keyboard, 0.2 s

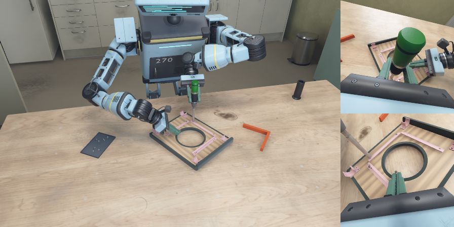R 21 840 970, 72 69 7, 10 -1 -100, 2. L 105 715 1052, 8 56 -82, -100 0 -9, 31. Base. Camera 876, -1 60 80, 100 1 0

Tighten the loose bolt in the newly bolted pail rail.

R> x1 L> d6 r8 s5 x31
